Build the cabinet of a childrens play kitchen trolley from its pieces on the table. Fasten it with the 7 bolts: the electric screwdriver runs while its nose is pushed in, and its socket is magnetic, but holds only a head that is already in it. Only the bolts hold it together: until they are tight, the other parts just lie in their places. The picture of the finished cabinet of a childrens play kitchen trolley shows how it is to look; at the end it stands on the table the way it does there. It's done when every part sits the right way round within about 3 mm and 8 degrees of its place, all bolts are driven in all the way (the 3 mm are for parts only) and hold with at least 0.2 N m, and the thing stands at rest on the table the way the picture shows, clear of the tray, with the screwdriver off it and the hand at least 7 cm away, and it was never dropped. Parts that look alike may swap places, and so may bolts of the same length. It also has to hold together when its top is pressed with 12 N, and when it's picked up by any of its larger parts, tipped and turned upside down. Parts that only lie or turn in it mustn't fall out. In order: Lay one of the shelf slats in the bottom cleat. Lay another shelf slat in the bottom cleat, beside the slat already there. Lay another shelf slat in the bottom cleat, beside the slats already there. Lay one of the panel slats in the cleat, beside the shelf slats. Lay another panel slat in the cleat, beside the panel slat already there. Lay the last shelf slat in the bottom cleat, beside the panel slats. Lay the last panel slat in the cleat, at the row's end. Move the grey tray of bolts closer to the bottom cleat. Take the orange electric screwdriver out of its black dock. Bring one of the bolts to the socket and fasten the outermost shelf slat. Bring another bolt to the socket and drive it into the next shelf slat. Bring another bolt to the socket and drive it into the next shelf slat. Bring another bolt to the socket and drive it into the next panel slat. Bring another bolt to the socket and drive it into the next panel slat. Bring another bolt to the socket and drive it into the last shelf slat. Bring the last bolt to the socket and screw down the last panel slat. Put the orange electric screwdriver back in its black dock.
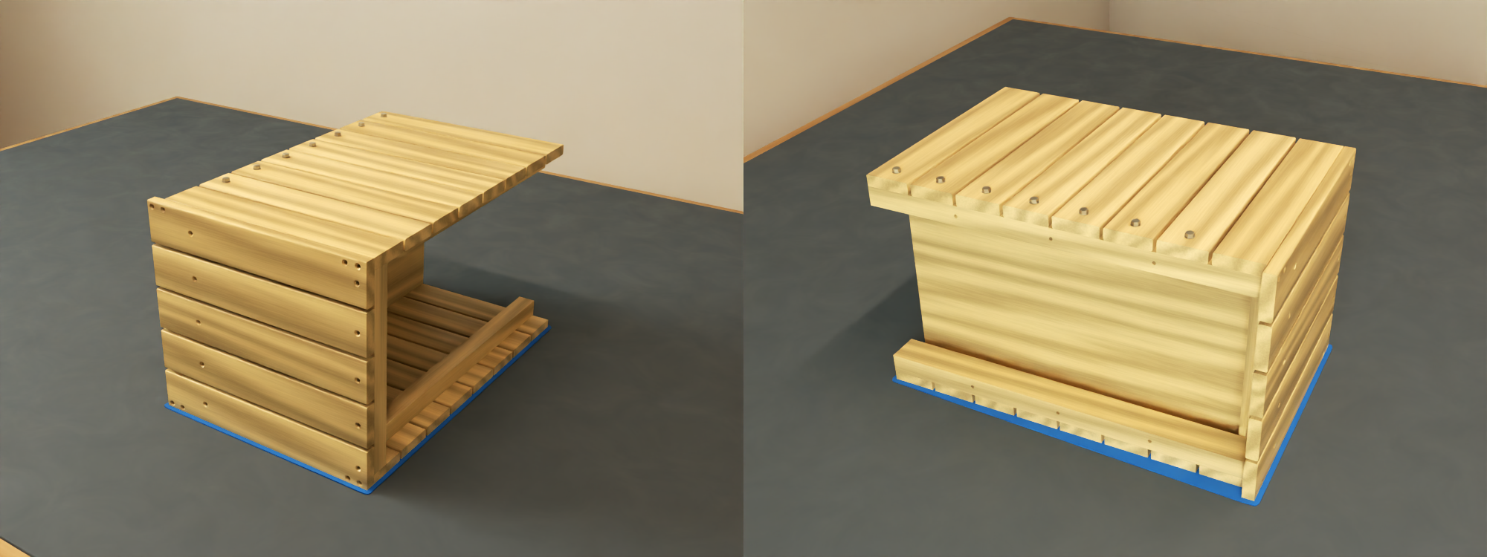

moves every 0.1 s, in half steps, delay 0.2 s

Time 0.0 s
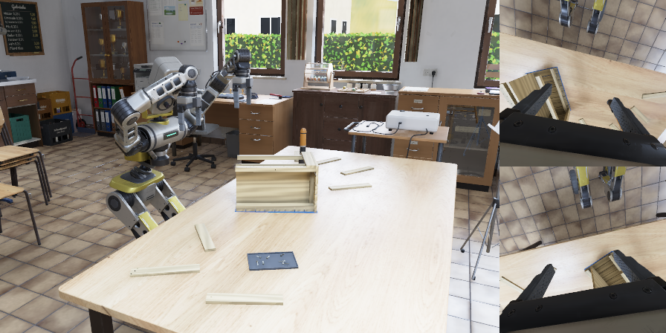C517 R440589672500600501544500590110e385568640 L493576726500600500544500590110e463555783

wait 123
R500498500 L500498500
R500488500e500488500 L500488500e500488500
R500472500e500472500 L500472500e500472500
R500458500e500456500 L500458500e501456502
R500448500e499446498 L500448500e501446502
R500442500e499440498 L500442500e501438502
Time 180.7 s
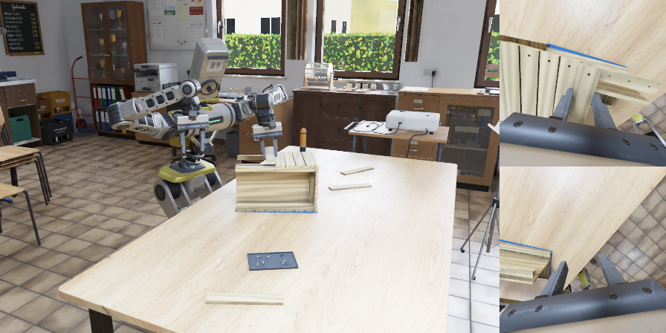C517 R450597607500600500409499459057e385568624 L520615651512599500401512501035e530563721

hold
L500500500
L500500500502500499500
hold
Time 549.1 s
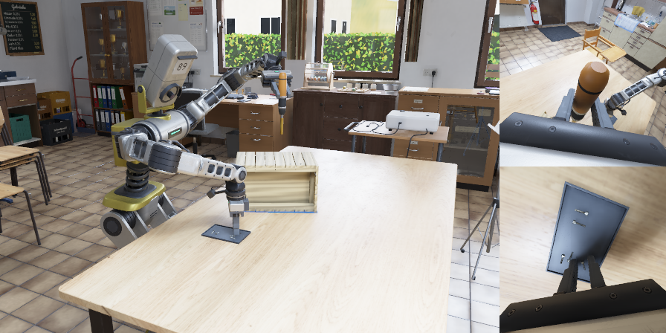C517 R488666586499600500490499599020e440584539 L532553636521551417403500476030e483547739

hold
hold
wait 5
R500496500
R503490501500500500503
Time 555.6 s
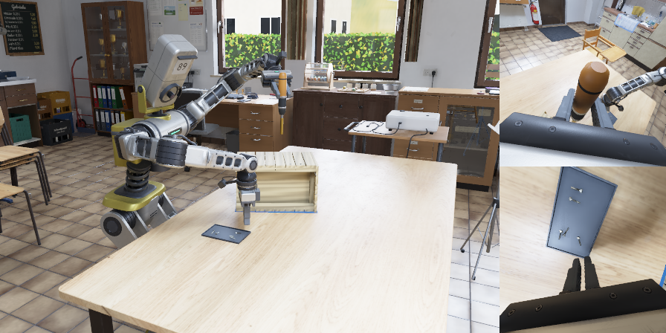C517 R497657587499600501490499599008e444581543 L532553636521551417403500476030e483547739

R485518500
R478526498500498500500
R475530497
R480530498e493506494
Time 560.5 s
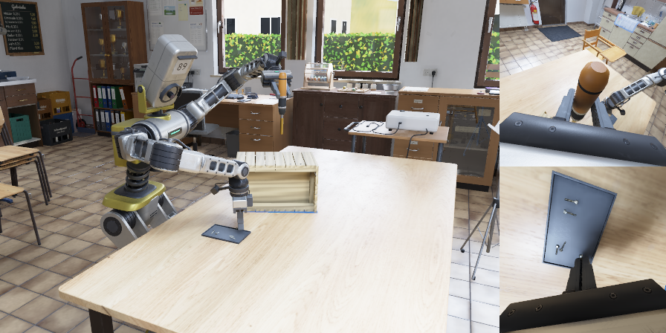C517 R493662589504600505499495600002e440583540 L532553636521551417403500476030e483547739

R534474555544570482500e482510488
R533474554550570486500
R534472551556568490500
R532470547560564495500
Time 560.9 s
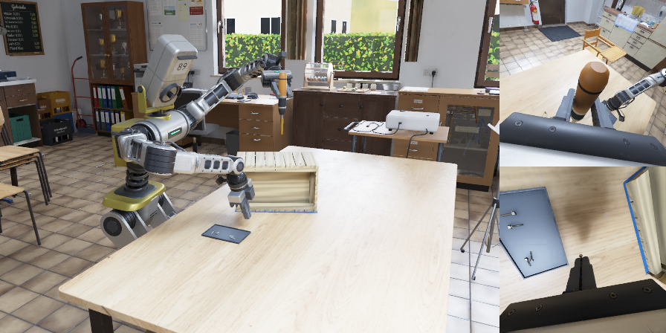C517 R499655599525594524541467585002e436584537 L532553636521551417403500476030e483547739

R531462548562560498500
R531454548564556502500
R529446549567552505500
R528440547570548508500
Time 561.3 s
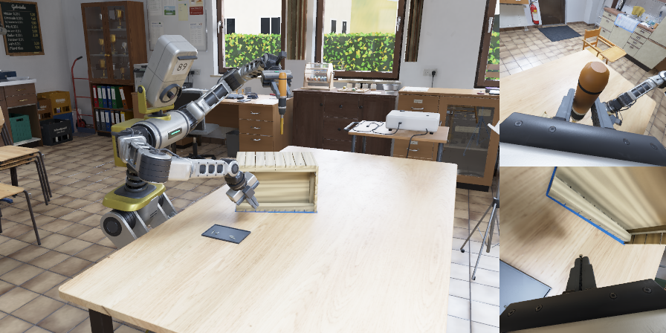C517 R507648610546577544570438536002e433590535 L532553636521551417403500476030e483548739

R527430545572546512500
R525422546574542513500
R525414544574536513500e503554512
R526408541577532514500
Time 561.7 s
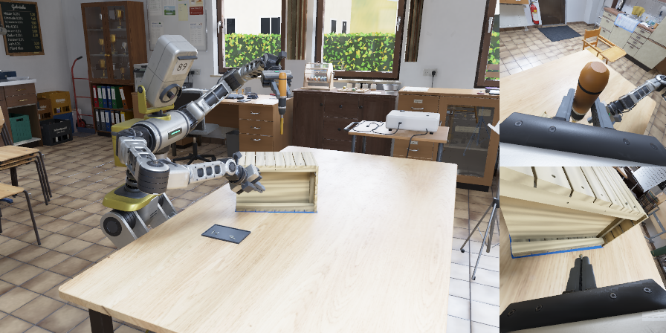C517 R513635620561553558576440475002e431598535 L532553636521551417403500476030e483548739

R528406541573528515500
R530412537566524514500
R532428535554518510500e532556545
R533448532537512506500
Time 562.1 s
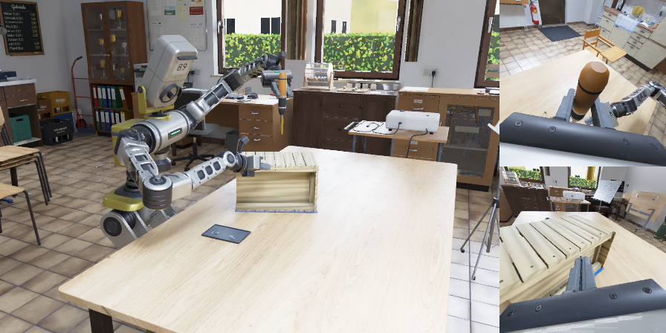C517 R519615630572526564569474433002e433611539 L532553636521551417403500476030e483548739

R534470531521506504500
R534492531
R528502525
R518504517
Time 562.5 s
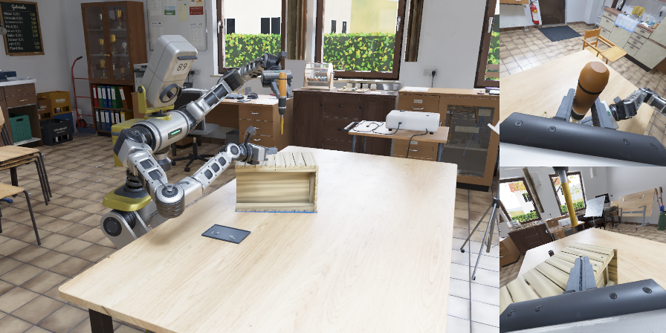C517 R526604637577512563563500422002e441620549 L532553636521551417403500476030e483548739

R509502507
R503500503
hold
hold
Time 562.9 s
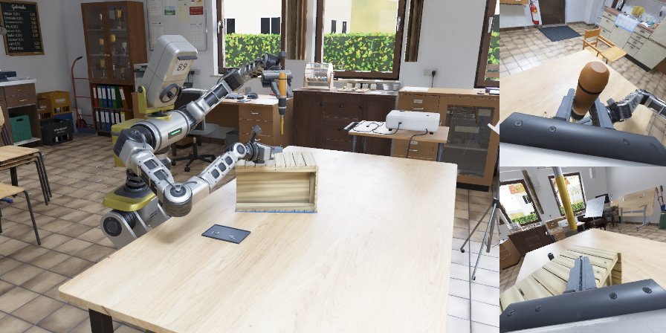C517 R530604640577511562563501422002e445621553 L532553636521551417403500476030e483548739

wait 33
L500504500
L500516500
L501530502
L501538502
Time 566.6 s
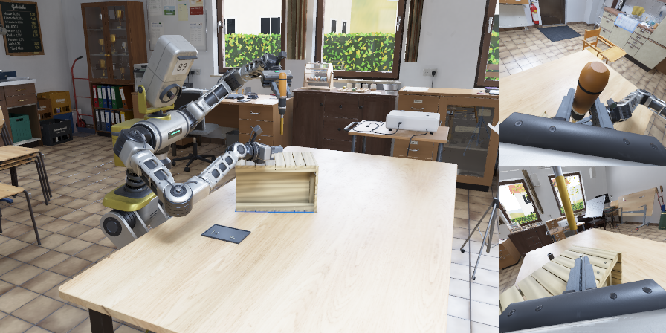C517 R531604641577511563563500422002e445621553 L532553636521551417403500476030e483548739

L501536502
L501526502
R500500500502500499500 L500514500
hold
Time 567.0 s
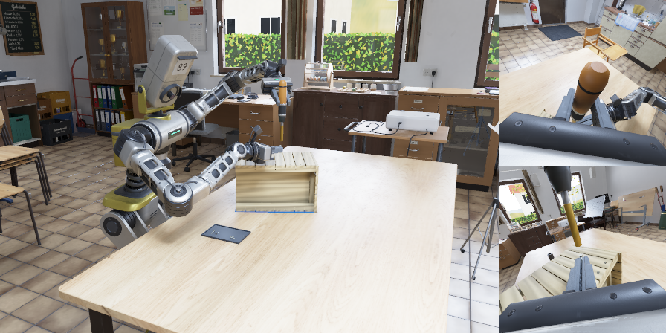C517 R531604641577511563563500422002e445621553 L532561636521551417403500476030e483551741

hold
R500498500
hold
hold
hold
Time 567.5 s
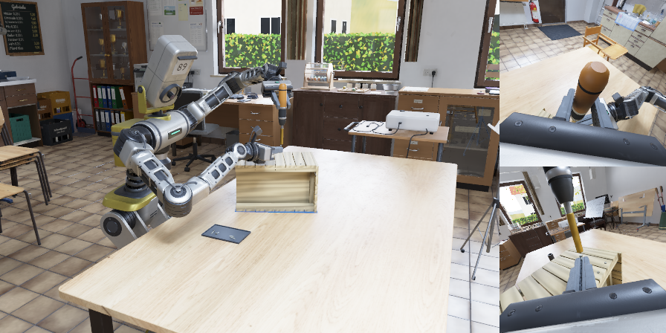C517 R531604641577511563563501422002e445621553 L532563636521551417403500476030e484551741

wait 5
L498500501
L498502501
L498504501
L497506499
L497508499
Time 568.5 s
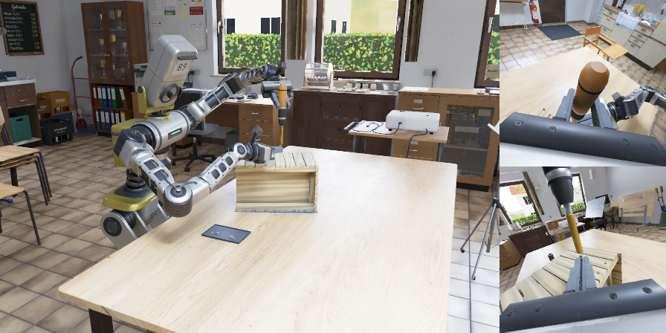C517 R531604641577511563563501422002e445621553 L532563636521551417403500476030e484551742

L497508499
L497508499
L497508499
L498510501
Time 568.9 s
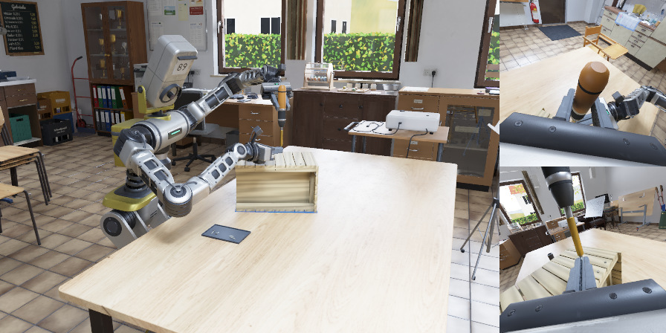C517 R531605641577511563563501422002e445621553 L531565636521551417403500476030e484552742

hold
L500512500
hold
L500514500
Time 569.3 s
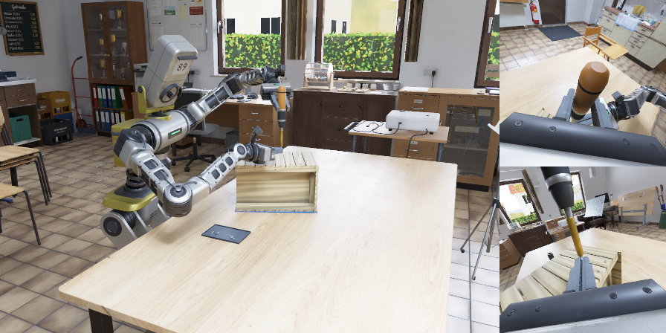C517 R531605641577512563563501422002e445621553 L531565636521550416403500475030e484552743

L500514500
L500514500
hold
L500508500
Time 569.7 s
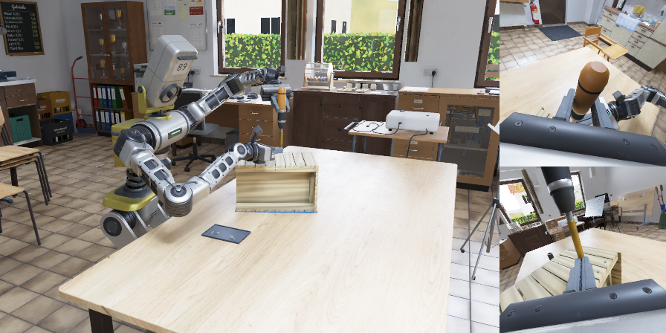C517 R531605641577512562563501422002e445621553 L531566636521550416403500475030e484553743

L500504500
L500500500
L500498500
hold
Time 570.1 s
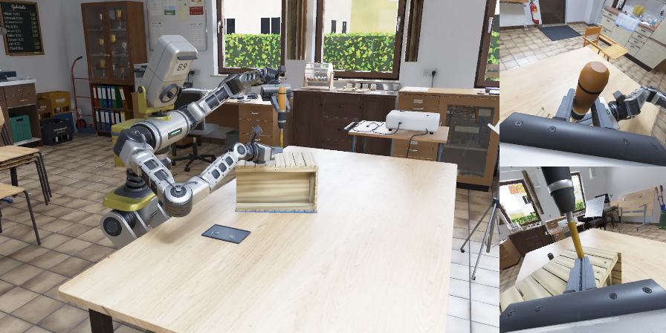C517 R531604641577511562563501422002e445621553 L531566636521550416403499475030e484553743

hold
hold
hold
hold
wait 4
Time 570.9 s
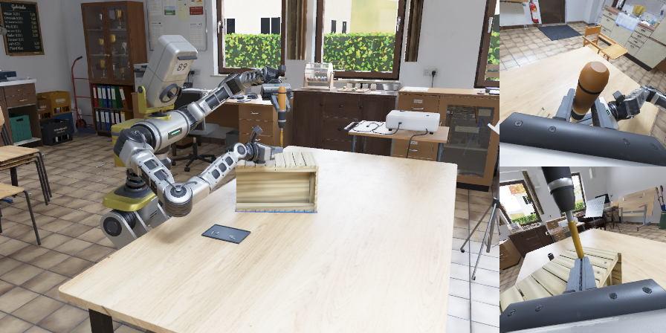C517 R531604641577511563563501422002e445621553 L531566636521551416403499476030e484552742

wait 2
R499498498500500500514
R499498498500500500505
R500498500500500500514 L498500501
R499502498
R496502495500500500524 L500492500
R487502490
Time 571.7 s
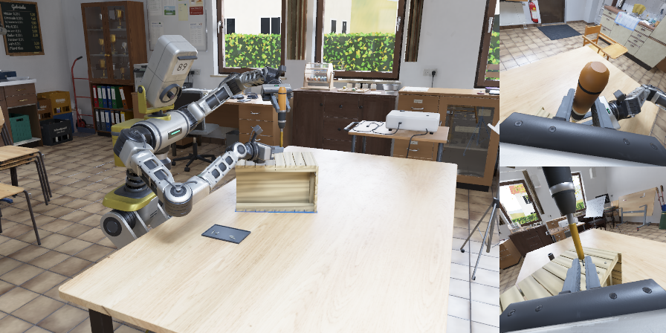C517 R531604641577511563563501422018e445621553 L531566636520551417403499476030e484553742

R478502483500500500521
R469502476 L500502500
R464500471500500500507 L500510500
R469500476 L500524500
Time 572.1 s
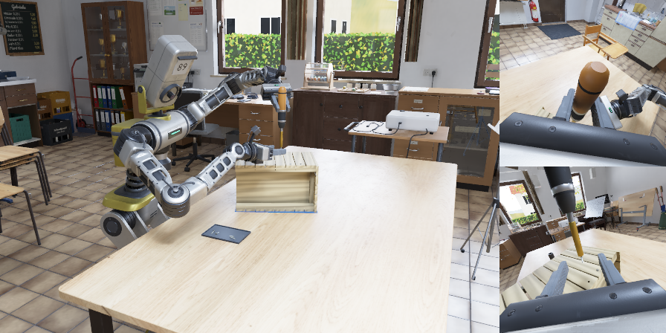C517 R528604638577511563563501422063e443621551 L532566636521551417403500476030e484552742

R479500485 L500534500e500506506
R491500493 L500538500
R497500497 L500532500
L501524502
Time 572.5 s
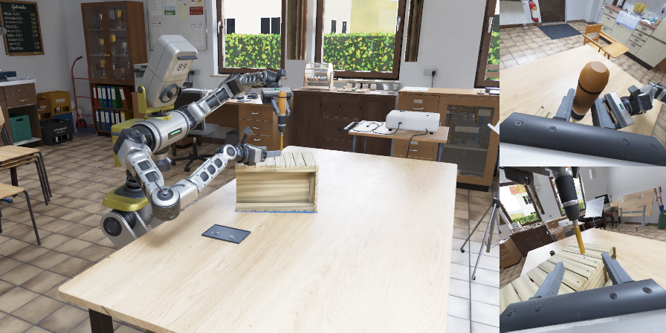C517 R522604633577511563563501422070e436621546 L532571636521551417403500476030e484554743

L499514503
L498508501
hold
L500498500
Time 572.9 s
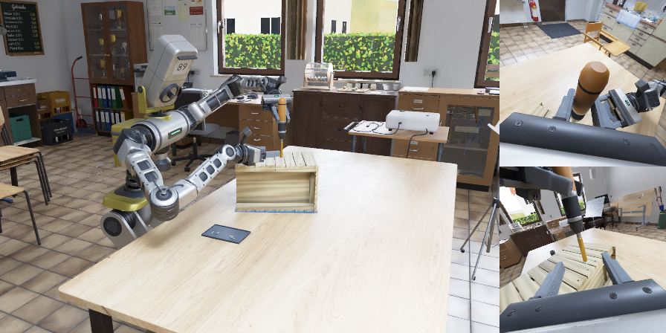C517 R521604633577511563563501422070e436621546 L532576636521551417403500476030e485555744

hold
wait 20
L500500500
L497502499
L497506497
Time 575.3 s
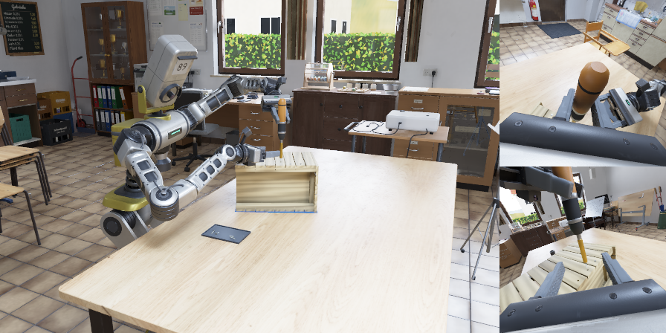C517 R521604633577511563563501422070e436621546 L532577636521551417403500476030e485555744

L497508499
L497508499
L500508500
L500506500
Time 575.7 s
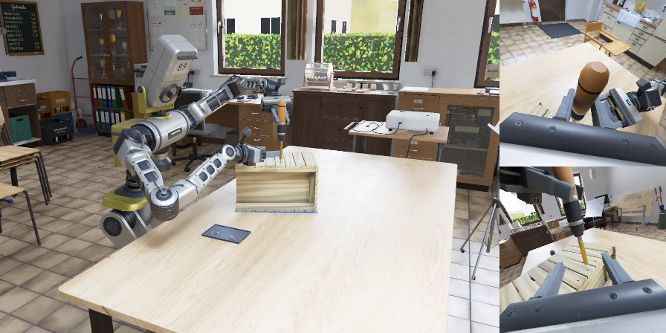C517 R521604633577511563563501422070e436621546 L531578635521551417403500476030e485556744

L500506500
hold
hold
hold
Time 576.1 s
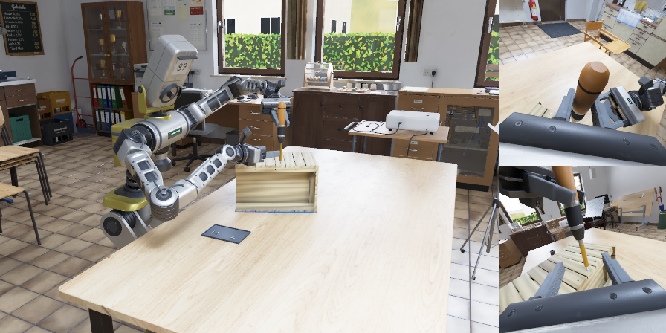C517 R521604633577511563563501422070e436621546 L531580635521551417403500476030e485556744

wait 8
L498502501
L498504501
L499506503
L499508503
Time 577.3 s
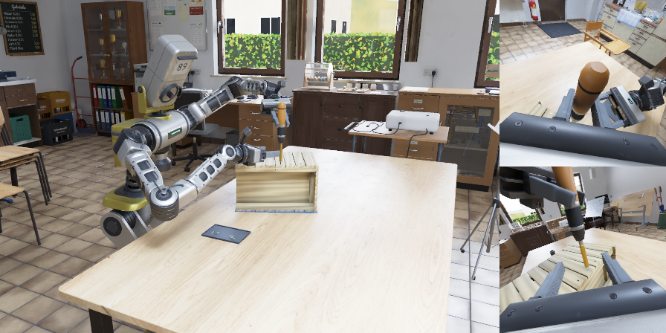C517 R521604633577511563563501422070e436621546 L531580635521551417403500476030e485556744

L501508502
L500510500
L500512500503502501500
L500514500
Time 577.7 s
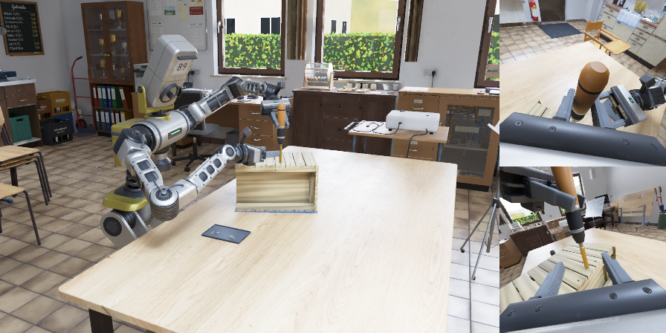C517 R521604633577511563563501422070e436621546 L531581636521551416403500476030e485557745

L500516500
L500516500503500501500
L500516500
L500516500
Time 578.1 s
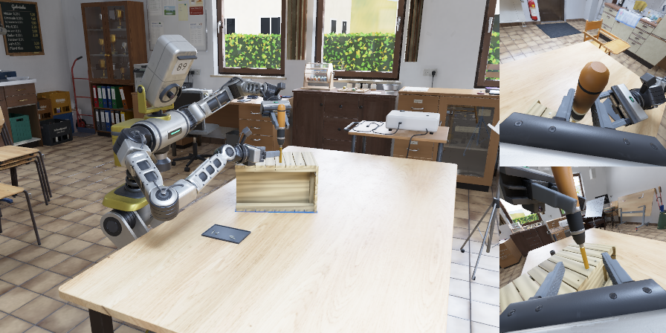C517 R521604633577511563563501422070e436621546 L531582636520551416403500476030e486558745

hold
hold
hold
L500516500
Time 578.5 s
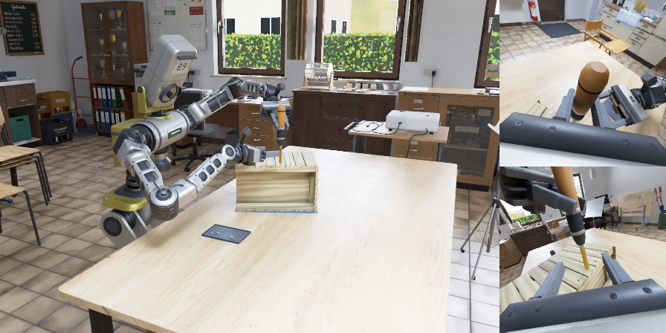C517 R521604633577511563563501422070e436621546 L531582636521551416403500476030e486558745

hold
hold
hold
L500516500
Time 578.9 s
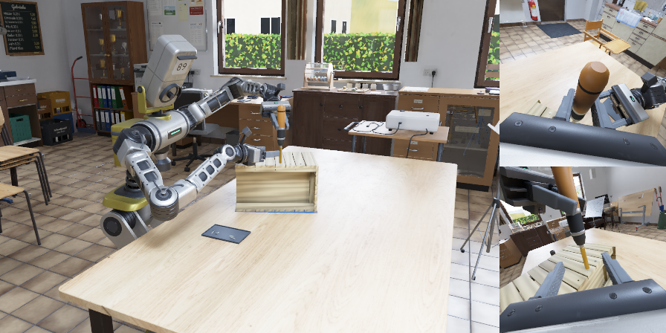C517 R521604633577511563563501422070e436621546 L531583636521551416403500476030e486558745

hold
hold
hold
hold
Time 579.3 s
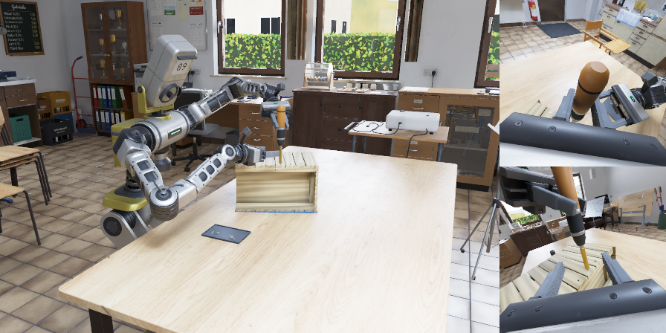C517 R521604633577511563563501422070e436621546 L531583636521551416403500476030e486558745

hold
hold
hold
hold
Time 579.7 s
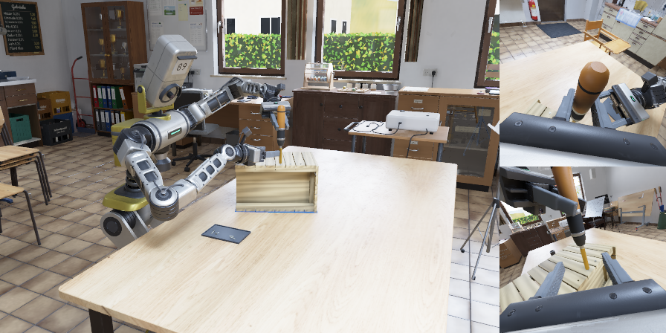C517 R521604633577511563563501422070e436621546 L531583636521551416403500476030e486558745

hold
L500516500503500503500
hold
L500518500
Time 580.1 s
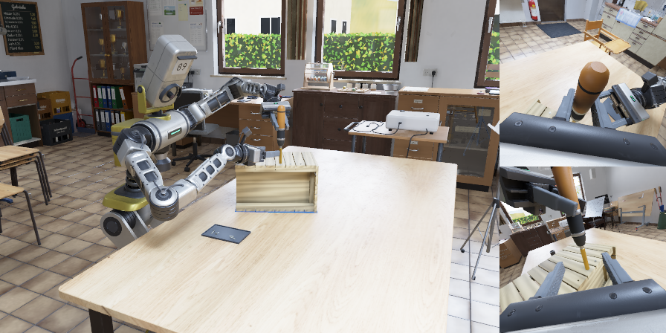C517 R521604633577511563563501422070e436621546 L531583636521551416403500476030e486558745

hold
hold
L501516502
hold
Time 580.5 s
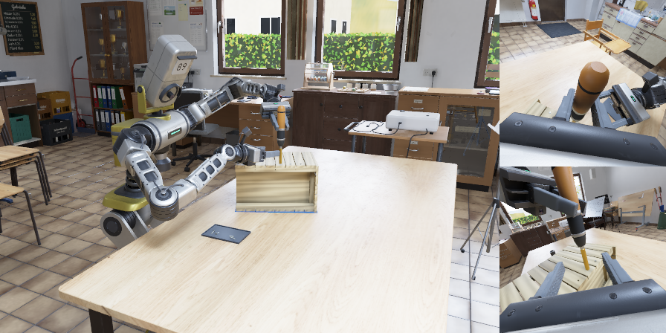C517 R521604633577511563563501422070e436621546 L531583636521551416403500476030e486558745

hold
L500518500
hold
hold
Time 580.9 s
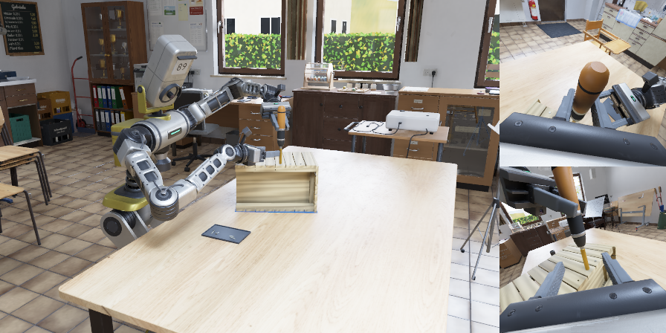C517 R521604633577511563563501422070e436621546 L531583636521551416403499476030e486558745

hold
L500518500
hold
hold
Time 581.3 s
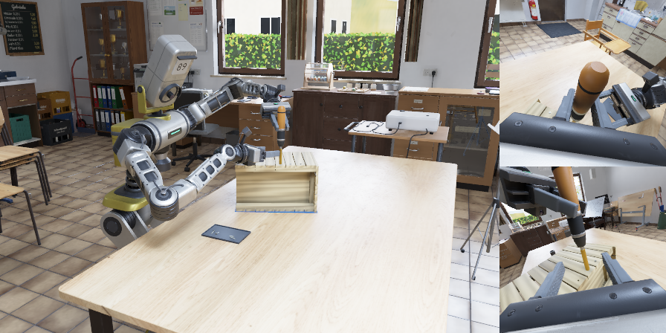C517 R521604633577511563563501422070e436621546 L531584636521551416403500476030e486558745

hold
hold
hold
hold
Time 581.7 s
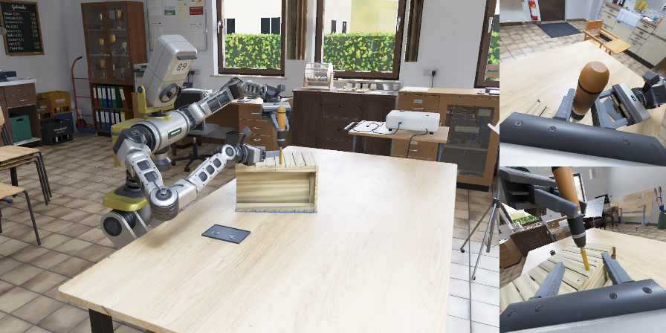C517 R521604633577511563563501422070e436621546 L531584636521551416403500476030e486558745

L500516500
hold
hold
L498516501
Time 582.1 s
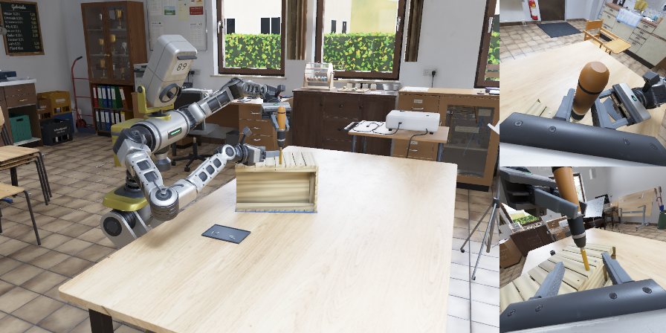C517 R521604633577511563563501422070e436621546 L531584636521551416403500476030e486558745

hold
L500518500
hold
hold
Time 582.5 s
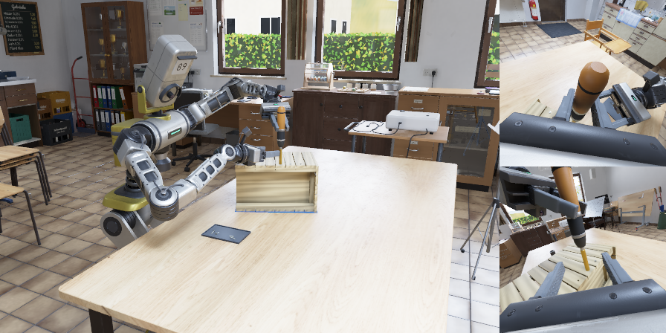C517 R521604633577511563563501422070e436621546 L531584636521551416403500476030e486558745

hold
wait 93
R499500498
R496498495 L500514500
R488498487497500503500 L500512500
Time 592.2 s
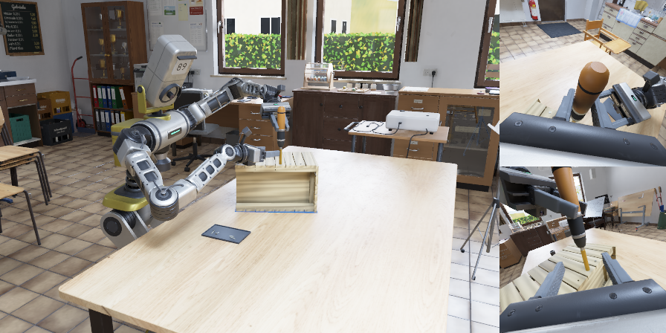C517 R521604633577511563563501422070e436621546 L531584636521551416403500476030e486558745

R475508476488500507500e480462467 L500504500
R461522464477498512500 L500498500503500501500
R451540453466496518500 L497490499
R444558447459494526503 L496480500500500500500
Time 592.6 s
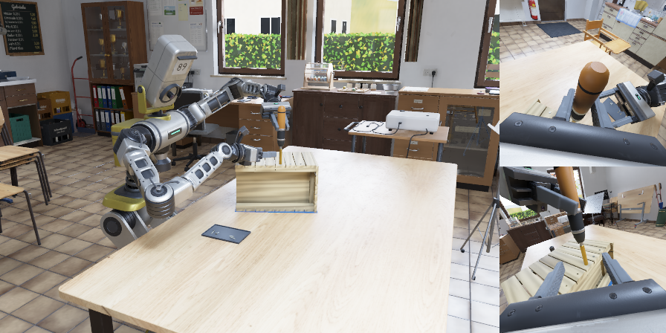C517 R517605629577518562563498422070e433617542 L531583636520551417403499476030e486558745

R440570445455492527500 L494462500
R436572444453490528468 L490450502e488478498
R435574442454488530500 L489450500
R434574440455486532460 L486446502
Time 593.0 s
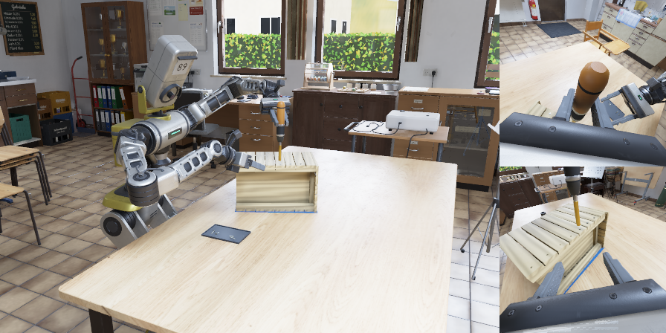C517 R505617618568549555568486428073e424604533 L530578636521551417403499476030e485556744

R434572439455484533472 L479442502
R433572437455482533481 L477440501
R433572437455482533500 L478444500
R433570437458482535500 L480450499
